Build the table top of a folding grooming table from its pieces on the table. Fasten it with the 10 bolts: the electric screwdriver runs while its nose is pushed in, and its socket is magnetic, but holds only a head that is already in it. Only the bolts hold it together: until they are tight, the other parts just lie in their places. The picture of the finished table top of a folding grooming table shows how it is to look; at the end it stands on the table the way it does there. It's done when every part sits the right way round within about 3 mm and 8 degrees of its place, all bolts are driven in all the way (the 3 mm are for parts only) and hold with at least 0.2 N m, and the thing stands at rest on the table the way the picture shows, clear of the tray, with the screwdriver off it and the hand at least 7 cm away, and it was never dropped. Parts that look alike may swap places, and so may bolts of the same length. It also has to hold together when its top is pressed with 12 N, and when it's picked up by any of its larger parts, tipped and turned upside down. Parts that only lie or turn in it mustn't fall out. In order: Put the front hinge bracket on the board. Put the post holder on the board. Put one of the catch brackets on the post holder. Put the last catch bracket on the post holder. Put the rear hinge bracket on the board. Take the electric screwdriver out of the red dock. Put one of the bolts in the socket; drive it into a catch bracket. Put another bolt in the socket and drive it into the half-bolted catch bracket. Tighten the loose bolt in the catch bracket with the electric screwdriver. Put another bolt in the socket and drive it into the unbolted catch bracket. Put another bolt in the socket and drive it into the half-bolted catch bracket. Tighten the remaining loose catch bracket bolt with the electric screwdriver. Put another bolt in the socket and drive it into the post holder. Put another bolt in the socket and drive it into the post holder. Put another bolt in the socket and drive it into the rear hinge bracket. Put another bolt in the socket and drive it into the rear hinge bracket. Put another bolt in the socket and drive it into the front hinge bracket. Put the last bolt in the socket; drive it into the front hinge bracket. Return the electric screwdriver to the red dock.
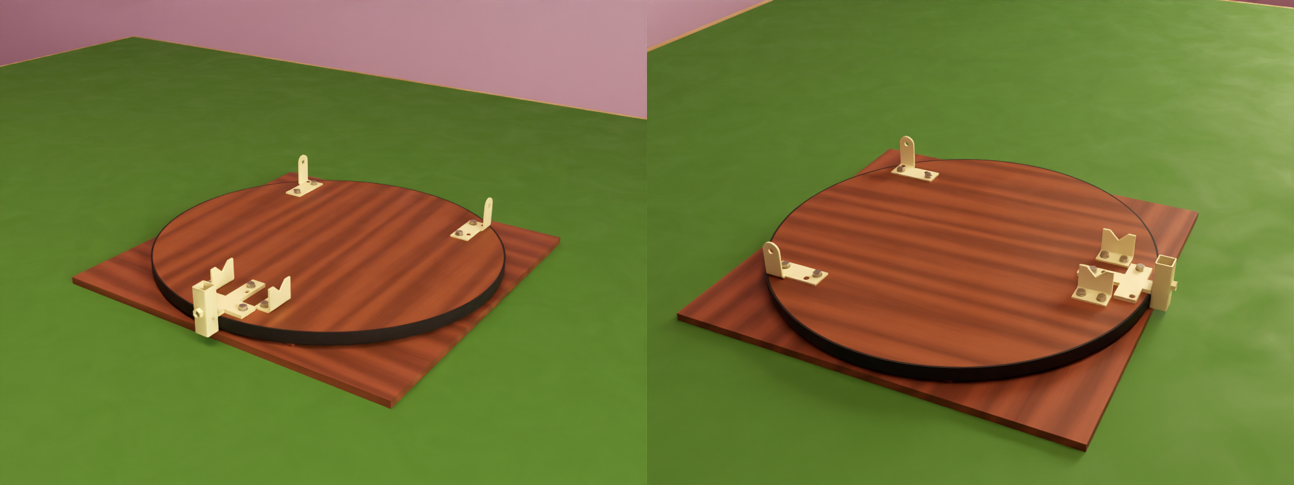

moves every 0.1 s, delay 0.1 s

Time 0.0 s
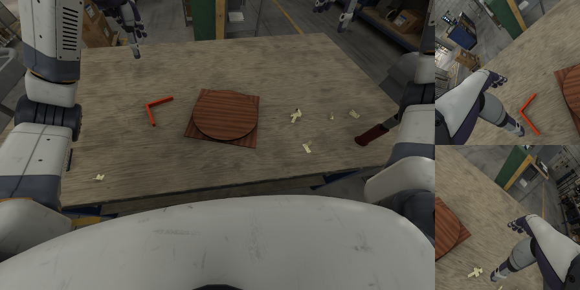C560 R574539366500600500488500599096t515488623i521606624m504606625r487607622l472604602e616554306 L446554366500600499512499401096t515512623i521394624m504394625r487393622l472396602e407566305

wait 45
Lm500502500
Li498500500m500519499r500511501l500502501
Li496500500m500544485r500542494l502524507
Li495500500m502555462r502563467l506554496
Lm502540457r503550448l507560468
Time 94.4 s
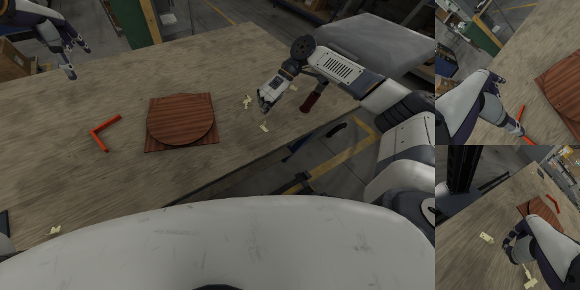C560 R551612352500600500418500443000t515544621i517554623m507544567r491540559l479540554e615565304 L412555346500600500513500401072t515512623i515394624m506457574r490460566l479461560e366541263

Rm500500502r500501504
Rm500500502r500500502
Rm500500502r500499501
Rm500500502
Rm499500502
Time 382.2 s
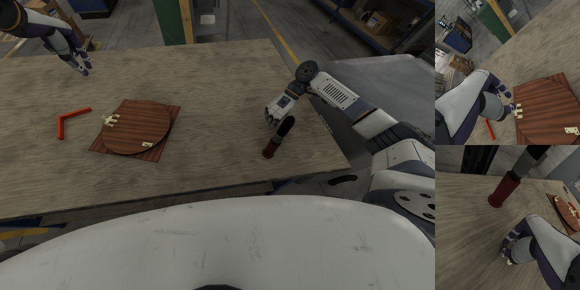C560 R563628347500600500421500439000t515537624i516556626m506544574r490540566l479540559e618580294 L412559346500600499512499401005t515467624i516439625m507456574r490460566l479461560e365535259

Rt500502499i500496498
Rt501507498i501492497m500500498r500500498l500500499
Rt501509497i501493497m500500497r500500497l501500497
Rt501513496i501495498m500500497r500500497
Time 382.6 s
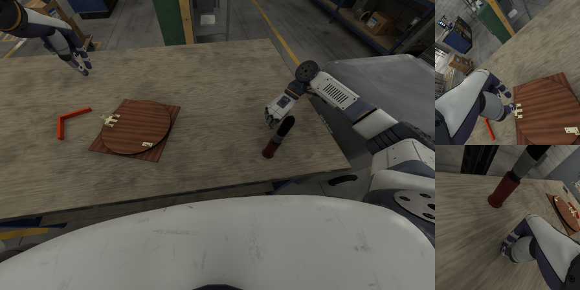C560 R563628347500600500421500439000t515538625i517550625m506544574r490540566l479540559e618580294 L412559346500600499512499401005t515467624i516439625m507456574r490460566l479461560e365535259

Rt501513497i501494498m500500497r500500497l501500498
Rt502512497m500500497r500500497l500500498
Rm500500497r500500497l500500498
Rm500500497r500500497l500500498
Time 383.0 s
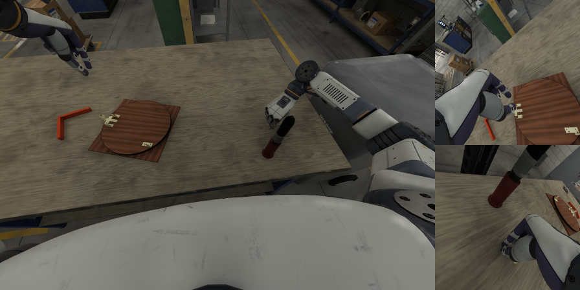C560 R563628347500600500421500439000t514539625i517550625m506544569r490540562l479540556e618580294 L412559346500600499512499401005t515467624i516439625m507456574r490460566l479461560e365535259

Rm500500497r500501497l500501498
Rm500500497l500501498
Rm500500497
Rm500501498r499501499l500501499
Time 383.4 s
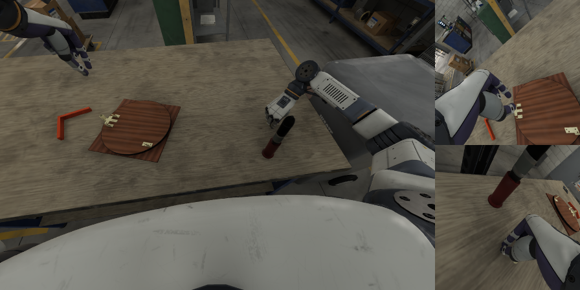C560 R563628347500600500421500439000t515539625i517550625m506544566r490541558l479541553e618580294 L412559346500600499512499401005t515467624i516439625m507456574r490460566l479461560e365535259

Ri501494498
Rt503512496r500501499
Rr500501499
hold
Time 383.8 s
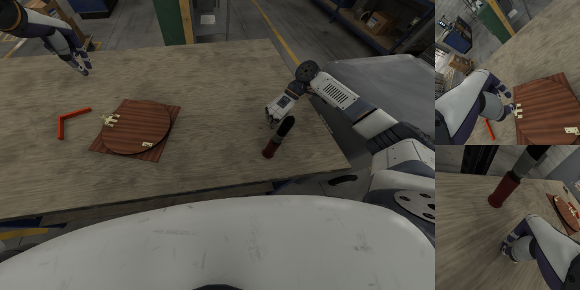C560 R563628347500600500421500439000t515539625i517550625m506545564r490542557l479542552e618580294 L412559346500600499512499401005t515467624i516439625m507456574r490460566l479461560e365535259

hold
R500493500e502495502
R499480501
R495468502498504499500
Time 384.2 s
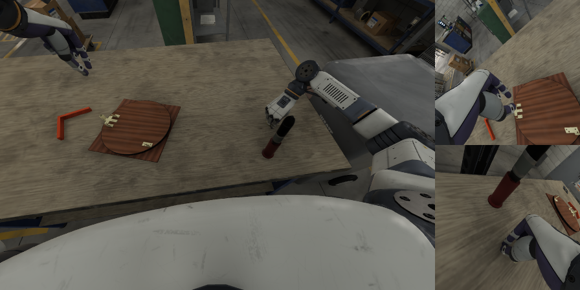C560 R563627347500600500421500439000t515540625i517551625m506545564r490542557l479542552e618580294 L412559346500600499512499401005t515467624i516439625m507456574r490460566l479461560e365535259

R488462504493511498500
R479466506488518496500
R472476508484524495500
R468484508481528494500
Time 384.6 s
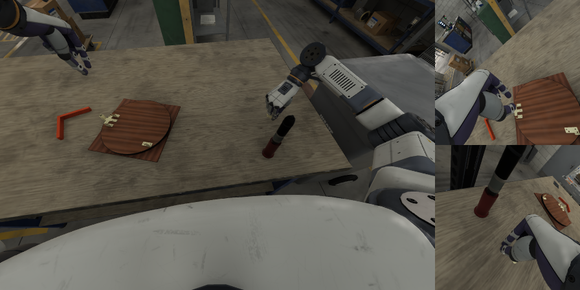C560 R559613348502600491413498451000t515540625i517551625m506545564r490542557l479542552e616576298 L412559346500600499512499401005t515467624i516439625m507456574r490460566l479461560e365535259

R467488509481529494500
R467489509481529494500e485498514
R467490508481529494500
R467489508481530493500
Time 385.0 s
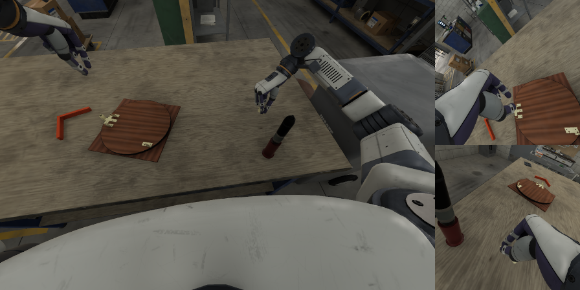C560 R545607351501593464401497489000t515540625i517551625m506545564r490542557l479542552e609576305 L412559346500600499512499401005t515467624i516439625m507456574r490460566l479461560e365535259

R467489507481530493500
R469489508481530494500 L507500500502503501500
R470490508481530494500 L520501499505509502500
R470489507481530494500 L536503498508515504500
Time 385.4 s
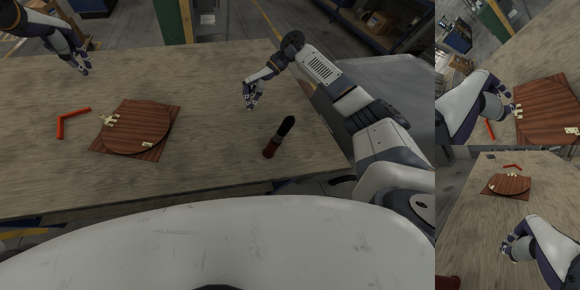C560 R532602353489580441405509530000t515540625i517551625m506545564r490542557l479542552e605576309 L413559346500600500511500401005t515467624i516439625m507456574r490460566l479461560e365535259

R470488506481529494500 L547505497510520505500
R471489506481529494500e497493505 L553504498512522506500
R470490506481530494500t503512496 L555503498513523506500
R469491506481530493500 L554504498512523505500t500497499i500501499e507499515
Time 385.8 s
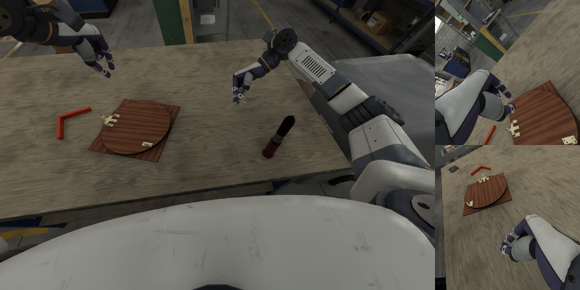C560 R519597356468564430426529560000t515540625i517551625m506545564r490542557l479542552e602575311 L430560346494599514485513402005t515467624i516439625m507456574r490460566l479461560e367536263

R468490505481530493500 L555505497512524505500t500496499i500502499m500500498r500500498l500500498
R468489505481529494500t502512496 L555506497513524506500i500502500m500500497
R469487505482529494500 L553506498513523505500m500500497r500500497l500500497
R470488505482529494500e491486508 L553506498512523505500m500500497r500499498l500499498
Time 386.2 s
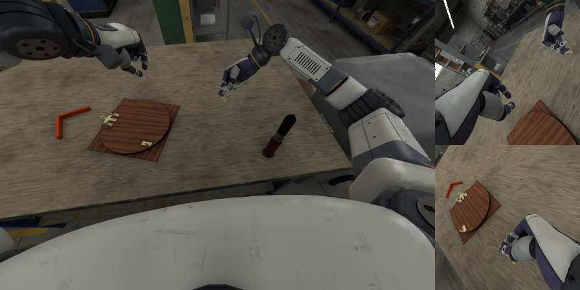C560 R505591358444549433458553574000t515540625i517551625m506545564r490542557l479542552e600572314 L453561345494594534452527416001t515464624i516441624m507456572r490460564l479461558e370535270

R471488503482528494500 L553504497512524505500t500503501i500498501m500500502r500500503l500500502
R475490502484525495500 L552505498512523505500m500501503r500500502l500500502
R478492502486521496500 L549509500512521505500r500500503l500500503
R482493502489517496500 L539514507509517504500r500500501l500500501
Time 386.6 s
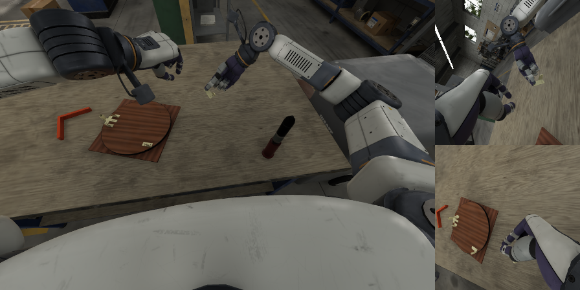C560 R493588360425539447491573568000t515540625i517551625m506545564r490542557l479542552e596568318 L475564345501587550427535442003t515466624i516440625m507456573r490460565l479461559e377537281

R486495502491514497500 L523521513505510502500
R491497501494509498500 L510523517e508512510
R496499501497504499500e497497502 L503521515
L501514511
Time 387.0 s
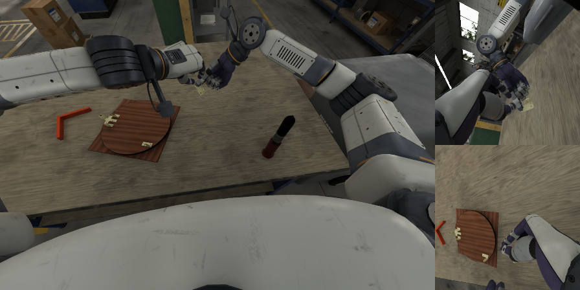C560 R487584361417536458506581558000t515540625i517551625m506545564r490542557l479542552e592565320 L487570349507582557417536458003t515467624i516439626m507457574r490460566l479461560e383541289

L500506505
hold
R500499500
hold
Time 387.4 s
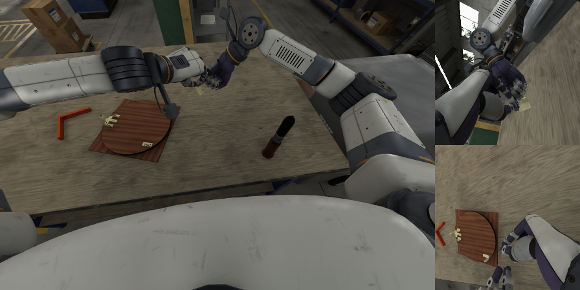C560 R486585361416536459507582557000t515540625i517551625m506545564r490542557l479542552e592565320 L487575352507582557417536458004t515467624i516439626m507457574r490460566l479461560e383544290

hold
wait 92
L503504499502500502500
L507511497505499507500
L511518496507498510500
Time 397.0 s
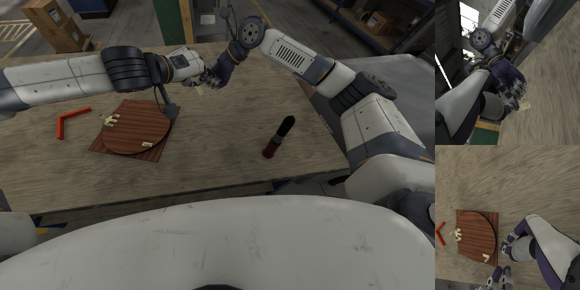C560 R486585361417536459507582557000t515540625i517551625m506545564r490542557l479542552e592565320 L487575352506581558417536458004t515467624i516439626m507457574r490460566l479461560e384544290

L511519497508498511500
L508518501506499509500
L503514505
L500509507
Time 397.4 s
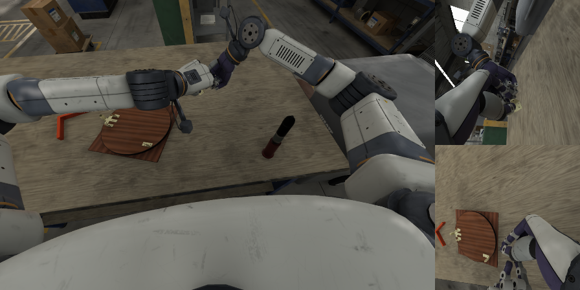C560 R486585361416536459507582557000t515540625i517551625m506545564r490542557l479542552e592565320 L490582351494575565413528459004t515467624i516439626m507457574r490460566l479461560e390548296

L499504504501500500500
hold
hold
Lt500495500i500505500
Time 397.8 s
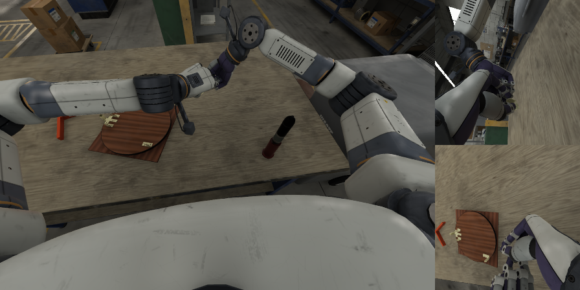C560 R486585361417536459507582557000t515540625i517551625m506545564r490542557l479542552e592565320 L490585353493575566413528460004t515467624i516439626m507457574r490460566l479461560e390549297

hold
Lt500495500i500506500
Lt500495500i501506500
Lt500495500i501505500
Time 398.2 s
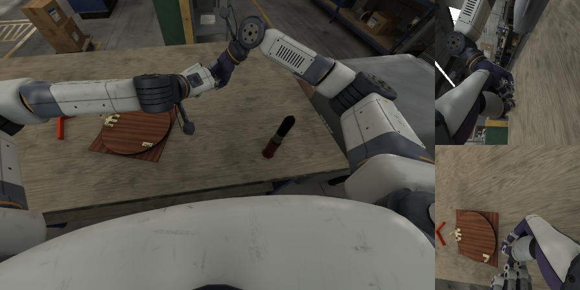C560 R486585361417536459507582557000t515540625i517551625m506545564r490542557l479542552e592565320 L490585353493575566413528460000t515462624i516444626m507457574r490460566l479461560e390549297

Lt500498499
Lt500494497i501508497m500500499r500500499l500500499
Lt501491497i501508497m500500497r500500497l501500497
Lt501490497
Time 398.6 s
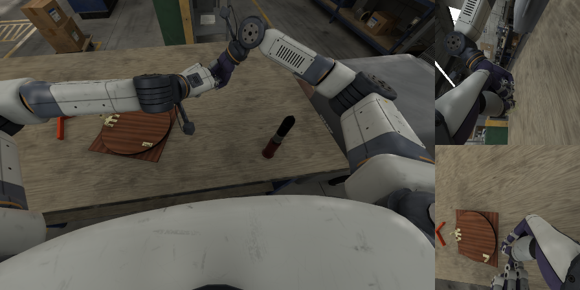C560 R486585361416536459507582557000t515540625i517551625m506545564r490542557l479542552e592565320 L490584353493575566413528460000t515461625i517449626m507457573r490460566l479461559e390549297

Lt501491497i501504498m500500497r500500497l501500497
Lm500500497r500500497l500500498
Lm500500497l500500498
Lt501490497m500500497r500500497l500500498
Lm500500497l500499498
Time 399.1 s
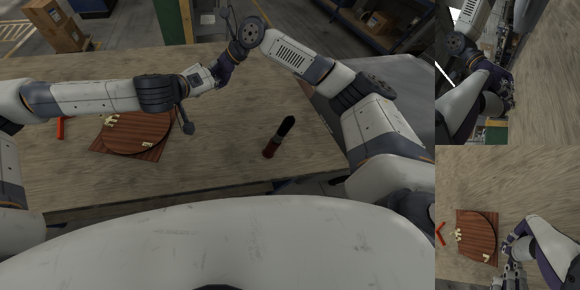C560 R486585361416536459507582557000t515540625i517551625m506545564r490542557l479542552e592565320 L490584353493575566413528459000t515462625i517450625m507457568r490460561l479461555e390549297

Lm500500497r500499497l500499498
Lm500499498
Lm500499498l500499499
Li500503499m500499499r500499499l500499499
hold
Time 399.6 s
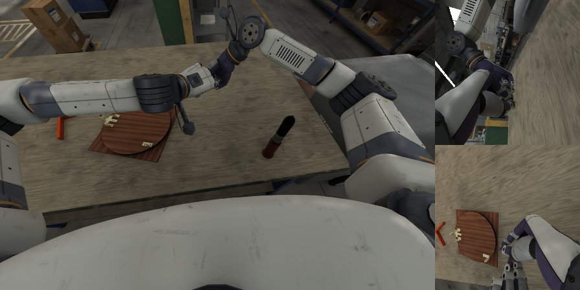C560 R486585361416536459507582557000t515540625i517551625m506545564r490542557l479542552e592565320 L490584353493575566413528459000t515462625i517450625m507456564r490459558l479459552e390549297

Lt502490497r499499499
Li501504498r499499499
hold
hold
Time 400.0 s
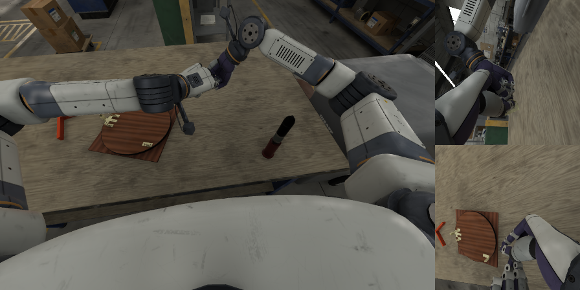C560 R486585361416536459507582557000t515540625i517551625m506545564r490542557l479542552e592565320 L490584353493575566413528459000t515461625i517449625m507456564r490458557l479459552e390549297

hold
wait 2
Rt502508498i501496499
Rt500502500i500499500
Rt500498500i500501500
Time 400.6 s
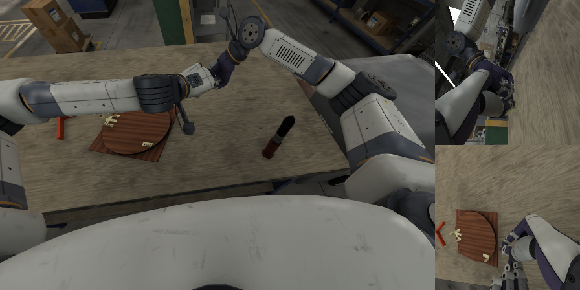C560 R486585361416536459507582557000t515540625i517551626m506545564r490542557l479542552e592565320 L490584353493574566413528459000t515461625i517450625m507456564r490458557l479459552e390549297

Rt500496500i499503501
Rt500494499i499508500m500500501r500500501l500500501
Rt500494499i498511500m500499505r500499502l500500503
Rt500498499i499507499m500500506r500498506l500500503
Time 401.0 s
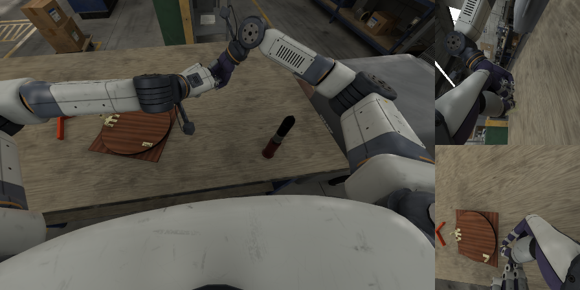C560 R486585361416536459507582557000t515535625i516555626m506545564r490542557l478542552e592565320 L490584353493575566413528459000t516461625i517450625m507456564r490458557l479459552e390549297

Rt500501500i500502500m500500503r500500504l501498505
Ri500499500m500499504r500500503l500499503
Rm500499504r500500502 Li500503499
R501500500i500499500m500499504r500500502l500500502
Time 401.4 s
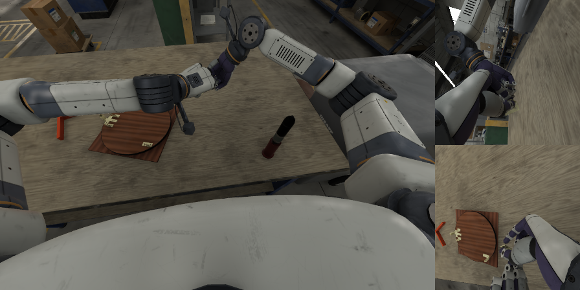C560 R486585361416536459507582557003t515534624i516560626m507544571r490541562l478540557e592565320 L490584353493575566413528459000t516461625i517450625m507456564r490458557l479459552e390549297

R504499502m500500502r500500502
R509497505m500500502r500500502
R517493509l500499501 Lt502490497
R526489511501499499500r500499501
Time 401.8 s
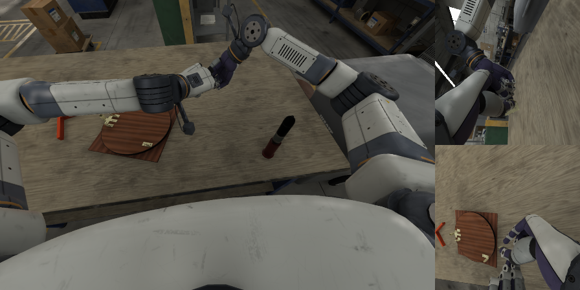C560 R489584362417536459507582557002t515535624i516559626m507543574r490541565l478540559e593565320 L490584353493575566413528459000t515461625i517449625m507456564r490458557l479459552e390549297

R535485511505497496500r500499501
R542482509509494492500 L497501501498498499500i501504498
R545481504514490487500 L488505504495494497500
R547481500518487483500t500499500i500501500 L477509508491488495500
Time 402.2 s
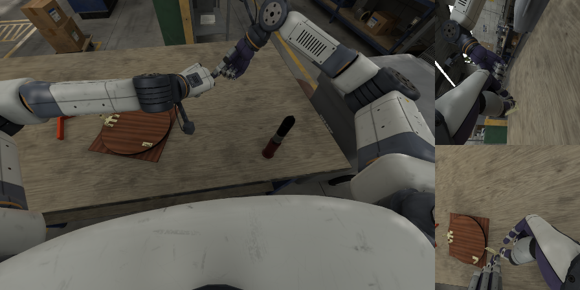C560 R504578366422546458510576565002t515535624i516559626m507543575r490540566l478539560e598561318 L489585353492576565414528457000t516461625i517449625m507456564r490458557l479459552e390549296

R546481498520486481500e520474490 L468513512487484493500
R546481497521485481500 L462515514484481491500
R546481497521485481500 L458516516483479490500
R545481497520485482500 L457516516483478490500e488501488
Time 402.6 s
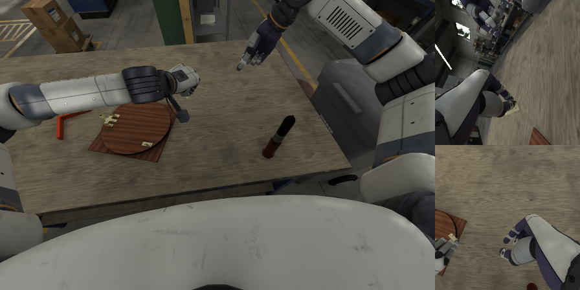C560 R524571366447575462511551585003t515534624i516560626m507543575r490540566l478539560e607551313 L476591358488588547430526434000t516461625i517449625m507456564r490458557l479459552e386551293

R545481497519486482500e522484482 L456516517483478490500
R545482497519486482500t500499500i499501500 L455516518483478490500
R542483496519487483500 L456515517484478490500
R539488496517488484500i500501500 L456520515484479491500
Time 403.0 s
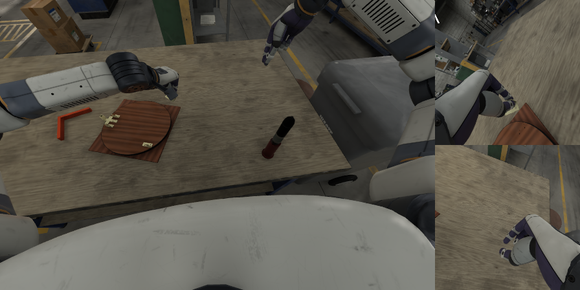C560 R544565365475594478503524597004t515533624i516560626m507543575r490540566l478539560e616545306 L458598364491597521457515411000t516461625i517449625m507456564r490458557l479459552e381551288

R534488497515490486500i500501500 L461520515485482492500
R529491497512491489500 L469523513488486494500
R523492497509493491500 L483525507494492496500
R516493497507495493500 L494526501498497499500
